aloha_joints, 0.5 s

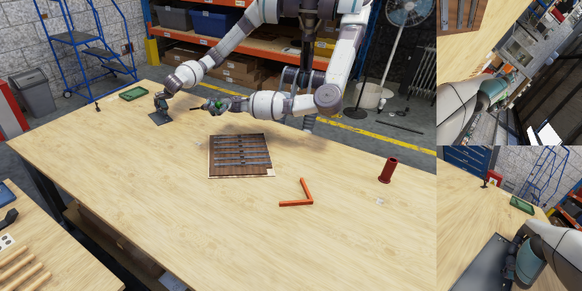R joints 14 43 4 96 7 -104 110, 487 -678 7, 7 -3 -100, -40 -92 0, 0, tips 24 45 133, 27 72 135, 9 54 92. L joints 66 4 -97 87 -68 -82 -92, 637 -255 295, 44 -27 86, -89 -4 45, 0, tips 85 -117 98, 32 -62 104, 7 -57 96. Torso joints 521. Base. Camera 1591 313 844, -70 -39 -60, -47 88 -3
[1.146, 0.073, -1.692, 1.513, -1.187, -1.435, -1.602, 0.00, 0.085, -0.117, 0.098, 0.032, -0.062, 0.104, 0.007, -0.057, 0.096, 0.237, 0.757, 0.063, 1.677, 0.122, -1.824, 1.923, 0.00, 0.024, 0.045, 0.133, 0.027, 0.072, 0.135, 0.009, 0.054, 0.092, 0.521, 0.000, 0.000, 0.000]

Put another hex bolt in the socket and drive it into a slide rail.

[1.146, 0.074, -1.691, 1.517, -1.185, -1.435, -1.603, 0.00, 0.083, -0.118, 0.098, 0.032, -0.061, 0.101, 0.007, -0.057, 0.092, 0.235, 0.750, 0.074, 1.681, 0.120, -1.847, 1.933, 0.00, 0.024, 0.043, 0.133, 0.027, 0.074, 0.135, 0.009, 0.055, 0.093, 0.522, 0.000, 0.000, 0.000]
